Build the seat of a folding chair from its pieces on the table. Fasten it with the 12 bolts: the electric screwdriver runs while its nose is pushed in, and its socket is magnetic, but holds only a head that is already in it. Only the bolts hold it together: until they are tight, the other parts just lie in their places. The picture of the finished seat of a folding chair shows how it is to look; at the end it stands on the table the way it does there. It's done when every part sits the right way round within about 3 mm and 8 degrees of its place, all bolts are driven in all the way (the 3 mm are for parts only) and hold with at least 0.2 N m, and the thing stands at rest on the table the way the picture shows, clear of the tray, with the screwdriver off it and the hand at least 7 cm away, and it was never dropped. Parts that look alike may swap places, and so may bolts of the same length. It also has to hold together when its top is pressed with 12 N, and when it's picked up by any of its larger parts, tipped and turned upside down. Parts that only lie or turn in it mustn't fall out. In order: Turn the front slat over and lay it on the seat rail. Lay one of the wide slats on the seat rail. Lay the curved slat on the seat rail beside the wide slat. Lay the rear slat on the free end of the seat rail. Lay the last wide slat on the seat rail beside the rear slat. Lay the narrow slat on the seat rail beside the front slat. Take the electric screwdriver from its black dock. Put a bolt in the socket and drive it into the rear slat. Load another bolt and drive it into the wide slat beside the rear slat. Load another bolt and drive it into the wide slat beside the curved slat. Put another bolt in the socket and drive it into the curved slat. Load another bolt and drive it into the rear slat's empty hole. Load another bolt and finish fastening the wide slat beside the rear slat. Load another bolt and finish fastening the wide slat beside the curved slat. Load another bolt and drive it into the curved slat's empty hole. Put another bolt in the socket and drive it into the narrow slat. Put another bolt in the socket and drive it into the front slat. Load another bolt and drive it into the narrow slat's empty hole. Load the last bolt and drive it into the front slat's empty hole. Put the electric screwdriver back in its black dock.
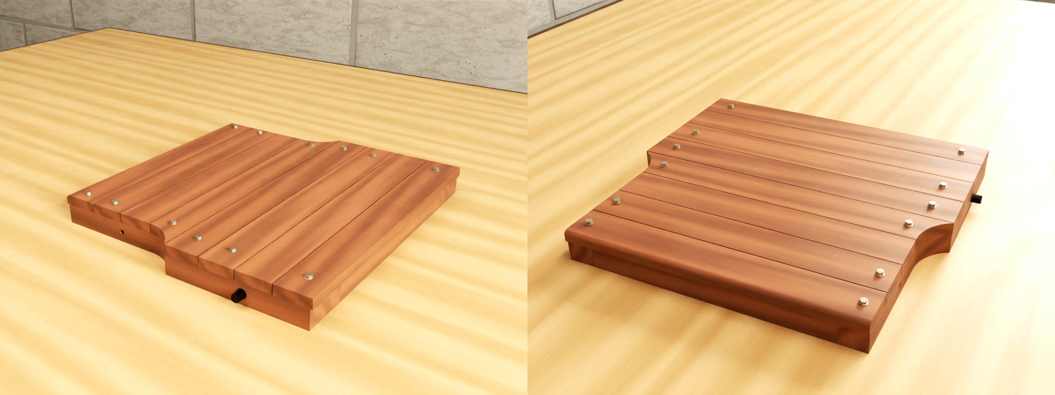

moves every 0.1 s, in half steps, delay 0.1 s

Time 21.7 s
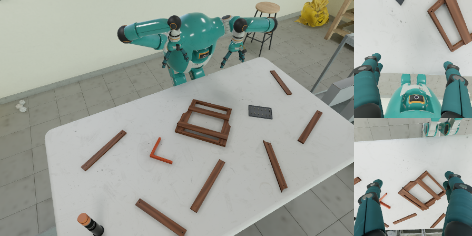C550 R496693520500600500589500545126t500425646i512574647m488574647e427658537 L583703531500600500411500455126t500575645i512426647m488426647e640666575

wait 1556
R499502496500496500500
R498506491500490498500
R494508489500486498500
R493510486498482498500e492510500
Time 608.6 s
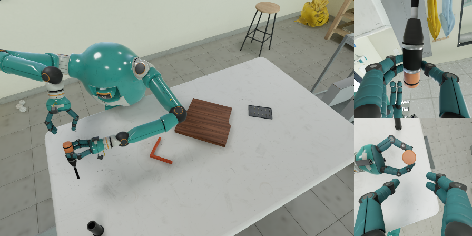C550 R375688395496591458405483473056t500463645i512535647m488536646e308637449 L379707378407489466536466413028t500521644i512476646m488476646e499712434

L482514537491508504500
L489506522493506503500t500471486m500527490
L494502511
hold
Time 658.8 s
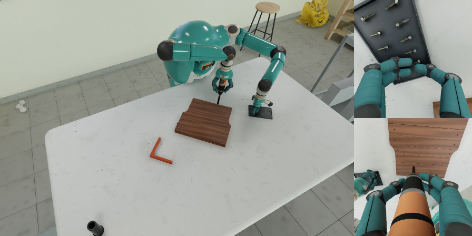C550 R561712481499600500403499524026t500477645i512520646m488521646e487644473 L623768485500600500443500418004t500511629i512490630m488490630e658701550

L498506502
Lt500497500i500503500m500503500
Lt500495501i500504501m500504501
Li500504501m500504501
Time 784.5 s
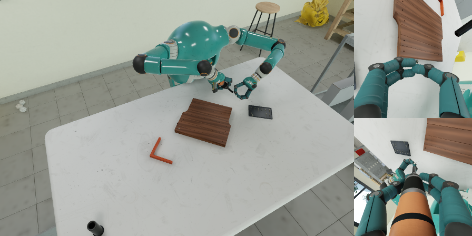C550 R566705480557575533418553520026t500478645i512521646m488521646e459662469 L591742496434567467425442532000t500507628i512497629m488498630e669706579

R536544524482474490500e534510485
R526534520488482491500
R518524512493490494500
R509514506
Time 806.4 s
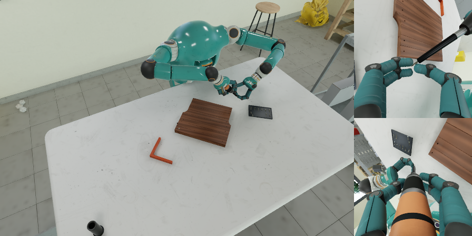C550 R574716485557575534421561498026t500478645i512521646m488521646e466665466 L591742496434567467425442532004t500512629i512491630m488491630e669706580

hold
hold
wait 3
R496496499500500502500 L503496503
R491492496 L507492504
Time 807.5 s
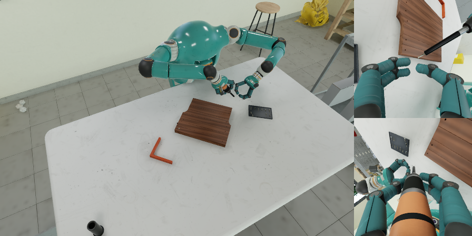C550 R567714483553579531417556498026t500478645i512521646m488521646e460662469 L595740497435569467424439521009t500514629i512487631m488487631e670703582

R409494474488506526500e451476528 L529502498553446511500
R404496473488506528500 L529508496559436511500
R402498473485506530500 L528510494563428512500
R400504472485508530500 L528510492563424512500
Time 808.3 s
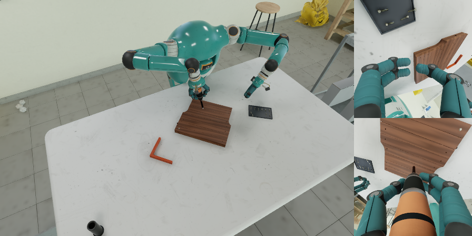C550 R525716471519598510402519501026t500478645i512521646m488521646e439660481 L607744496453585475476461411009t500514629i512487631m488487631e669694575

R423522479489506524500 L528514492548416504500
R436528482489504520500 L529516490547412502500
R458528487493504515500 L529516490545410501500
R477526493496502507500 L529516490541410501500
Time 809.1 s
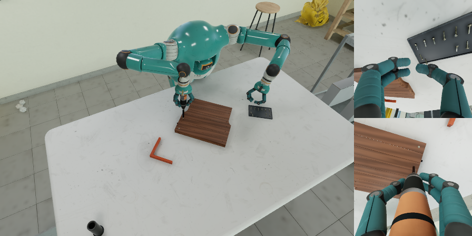C550 R507725466501600499400501505026t500478645i512521646m488521646e434663484 L619751492475596486582514445009t500514629i512487631m488487631e667691567

L526520491526404493500
R500498500 L530520494523404491500
L530520494521406490500
L526524493517410489500
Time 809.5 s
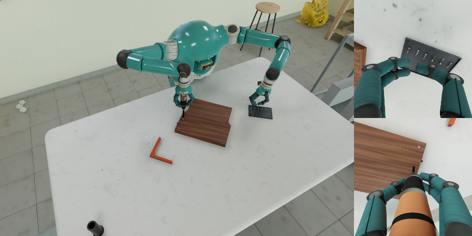C550 R507725466501600499400501505026t500478645i512521646m488521646e434663484 L625755491487599492598514516009t500514629i512487631m488487631e665690562

L522528492512420490500e489502477
L520532494510436492500
L511532496506458493500
L506534499503476495500
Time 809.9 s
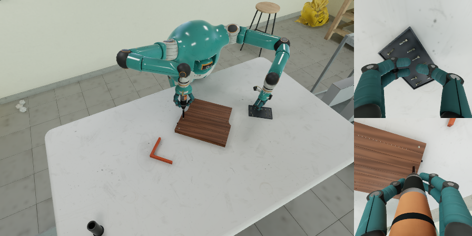C550 R507725466501600499400501505026t500478645i512521646m488521646e434662484 L631762489498600499570502571009t500514629i512487631m488487631e662692557

L502528498500488498500
L502522500
L500514502
L500508500
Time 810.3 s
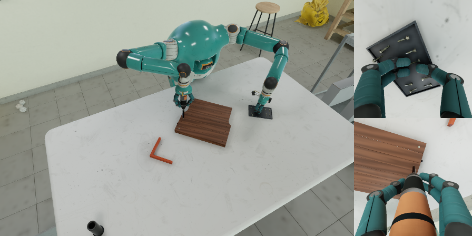C550 R507725466501600499400501505026t500478645i512521646m488521646e434662484 L632767489499600500564501577009t500514629i512487631m488487631e662695556

Lm500499500
hold
Li500499501
Lt500501501
Lm500498501
Li500498501
Lt500501502
Lm500498502
Li500498502
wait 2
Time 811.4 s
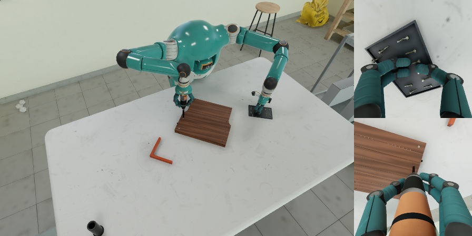C550 R507725466502600499400502505026t500478645i512521646m488521646e434662484 L632768489500600499564501577009t500514629i512487630m488487630e662695556

hold
hold
Lt500502502
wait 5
Li500498501
hold
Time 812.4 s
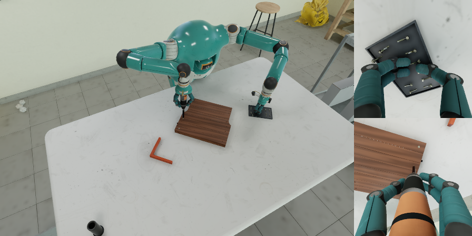C550 R507725466502600499400502505026t500478645i512521646m488521646e434662484 L632767489500600499564501577010t500514629i512487631m488487631e662695556

hold
hold
hold
Lt500503502
hold
hold
hold
hold
hold
hold
Li500498502
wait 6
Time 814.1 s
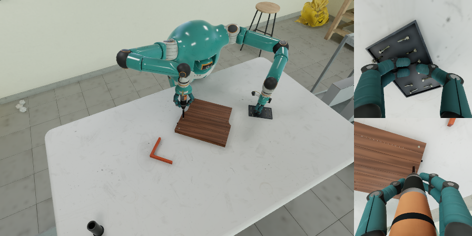C550 R507725466502600499400502505026t500478645i512521646m488521646e434662484 L632767489499600499564501577010t500514629i512487631m488487631e662695556

hold
Li500498501
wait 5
Lt500502503
hold
hold
Lt500502502
Li500499501
Lm500499500
hold
hold
Li500500501
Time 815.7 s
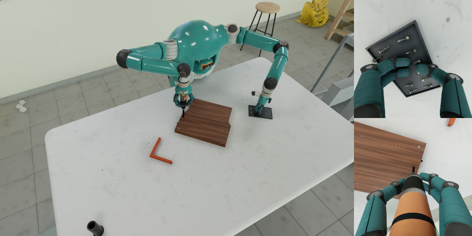C550 R507725466502600499400502505026t500478645i512521646m488521646e434662484 L632767489500600499564501577011t500514630i512486631m488486631e662695556

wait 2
Lm500501500
hold
Li500500501
Li500499500
Li500500499
Lt500502501i500500499
Li500501500
R500500500 L500506502t500496501i500505501m500505500
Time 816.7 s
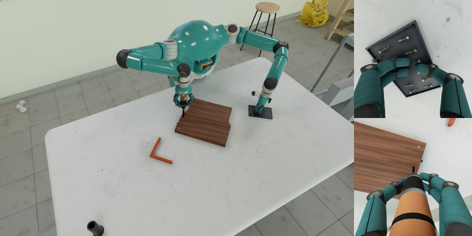C550 R507725466502600499400502505026t500478645i512521646m488521646e434662484 L632767489500600499564501577010t500514629i512487630m488487631e662695556

R502506500 L500504502t500496500i500505500
R502510500 Lt500496500i500505500m500505500
R500506500 L500504500t500496500i500505500m500505500
Li500505500m500504500
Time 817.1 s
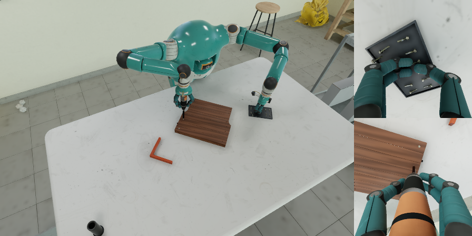C550 R508727466501600500400501505026t500478645i512521646m488521646e434662484 L632768489500600499564501577001t500510629i512492630m488492630e662695556

Lt500497500m500503500
Lt500501500i500501500m500501500
Lt500499499i500501499m500502499
Lt500497498i500503499m500503499
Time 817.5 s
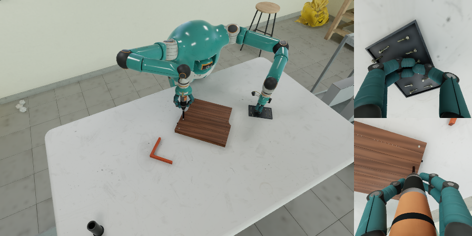C550 R507727466502600499400502505026t500478645i512521646m488521646e434662484 L632768489500600499564501577000t500508629i512496630m488496630e662695556

Lt500496498i500503499m500504499
Li500502499m500502499
Lt500498500i500501500m500501500
hold
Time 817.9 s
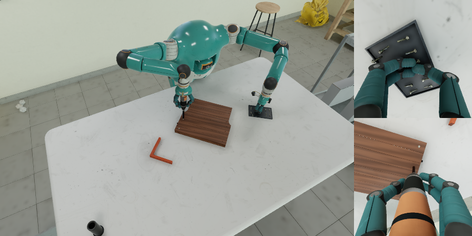C550 R507727466502600499400502505026t500478645i512521646m488521646e434662484 L632768489499600499564501576000t500507628i512497629m488497629e662695556

hold
Lt500498499
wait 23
R500502500 L500498502
R502504500 L500496502
R500506500 L500490500i500502499
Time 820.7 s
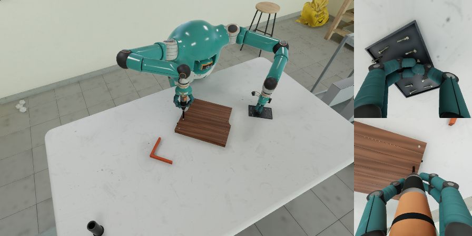C550 R507728466502600499400502505026t500478645i512521646m488521646e434663484 L632767489499600500565501576000t500506629i512497630m488497630e662695556

R500508500 L498482500
R500508502 L498472500
R502506502 L500464500500504500500
R500510502 L498462500500514502500
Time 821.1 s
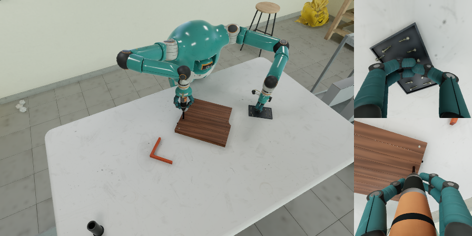C550 R507729466501600499400501505026t500478645i512521646m488521646e434663483 L631764489499600499565501576000t500506629i512497630m488497630e662693556

R500514500 L492462500497526503500
R500516500 L485468501494540507500
R498516500i500487496 L483476502492552509500
R498516502t500517493m500487496 L481482504490560508500
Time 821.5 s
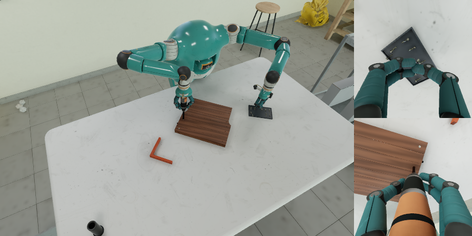C550 R508730466501600499400502505026t500478645i512521646m488521646e435663483 L630756489496600497578504563000t500506629i512497630m488497630e663690558

L478484506490566508500
Rt500518493i500486495 L478486506488568508500e507494514
R498516500 L479488504486568507500
L477490503484568507500
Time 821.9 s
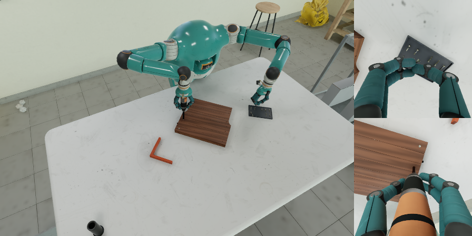C550 R508730466501600499400502505026t500478645i512521646m488521646e434664483 L624752491487599492598514513000t500506629i512497630m488497630e665689562

L477488503482568506500
L477490503482568506500
L477490501480566506500
R498516500 L479492502479566504500
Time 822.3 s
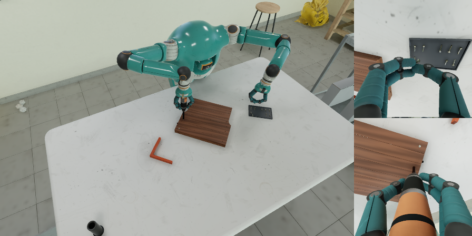C550 R508731466502600499400502505026t500478645i512521646m488521646e434664483 L620750492479597489593517467000t500506629i512497630m488497630e666690564

L479492504475566503500
L479492504475566503500e505500515
L479490504473564500500
R500516500 L479490504471564500500
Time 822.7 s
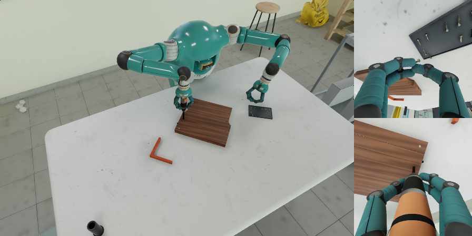C550 R508731466502600499400502505026t500478645i512521646m488521646e434664483 L614747492469594484561507421000t500506629i512497630m488497630e667691568

L476492505471564500500
R498516500 L479492504469562500500
L479494502467562499500
R498516500 L479494502466562497500
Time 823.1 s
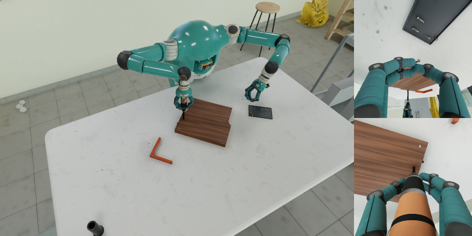C550 R508731466501600499400501505026t500478645i512521646m488521646e435664483 L610745493461590480518486403000t500506629i512497630m488497630e668693571

L477494503464560496500
R498516500 L477494503464560496500
L479494504462560496500
L477496503460558495500
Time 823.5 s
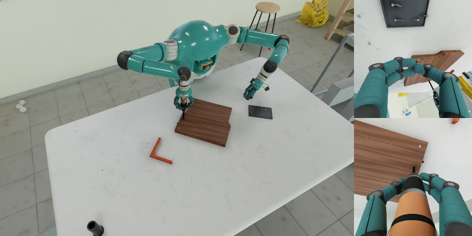C550 R508731466501600499400501505026t500478645i512521646m488521646e435664483 L605744494453585476474461412000t500506629i512497630m488497630e669696574

L478496506458556495500e503508513
Re500502500 L479496504459556493500
L479496504457554493500
R498516500 L477496501455554492500
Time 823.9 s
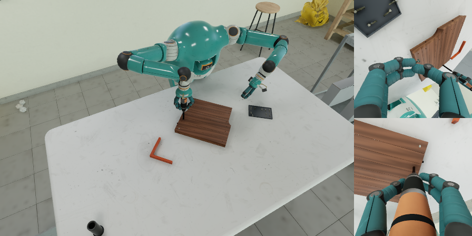C550 R508731466501600499400501505026t500478645i512521646m488521646e435664483 L600743495446579472441440446000t500506629i512497630m488497630e669698576

L477500503455554492500
L477498503453552492500
L477500503453548490500
L481500502457542491500
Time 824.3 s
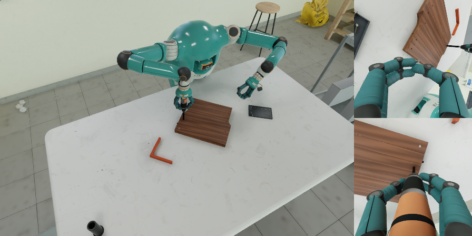C550 R508731466501600499400501505026t500478645i512521646m488521646e435664483 L594742496439572468425434495000t500506629i512497630m488497630e669703579

R498516500 L484500501465538492500
L488500499475528495500
L492500498482518498500
L496500499
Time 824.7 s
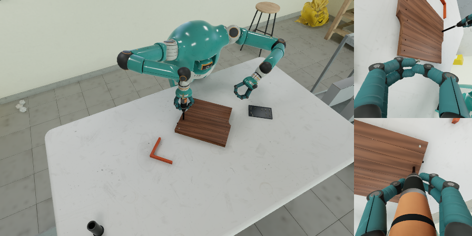C550 R508732466501600499400501505026t500478645i512521646m488521646e435664483 L591742496434568467425441529000t500506629i512497630m488497630e669706579

L498500498498502500500
hold
hold
hold
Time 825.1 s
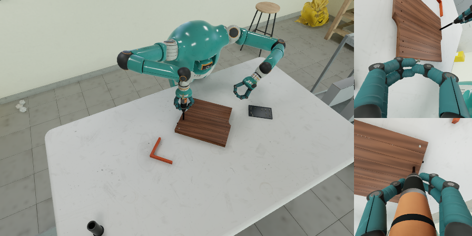C550 R508732466501600499400501505026t500478645i512521646m488521646e435664483 L591741496434567466425442532000t500506629i512497630m488497630e669706579

R500516500
hold
hold
hold
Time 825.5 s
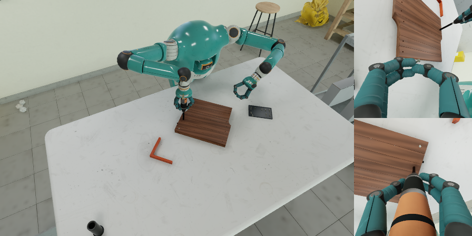C550 R508732466501600499400501505026t500478645i512521646m488521646e435664483 L591742496434567466425442532000t500506629i512497630m488497630e669706579

R498514500
hold
hold
hold
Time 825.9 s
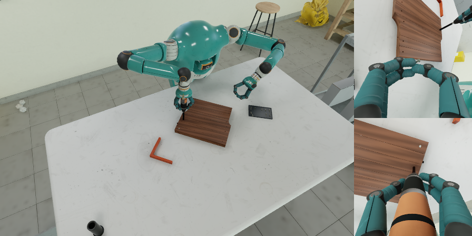C550 R508732466501600499400501505026t500478645i512521646m488521646e435664483 L591742496434567466425442532000t500506629i512497630m488497630e669706579

Rt500519492i500485495
hold
hold
R498508500500498500500
R498502500500496500500
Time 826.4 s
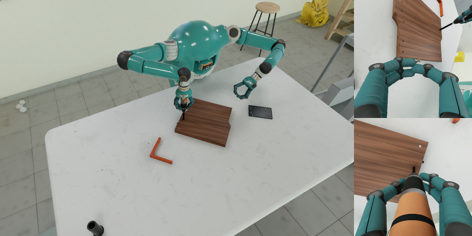C550 R508732466501600499400501505026t500478645i512521646m488521646e435664483 L591742496434567466425442532000t500506629i512497630m488497630e669706579

R498496500500496500500
R498492500 L500500500
R500490500
R500488500
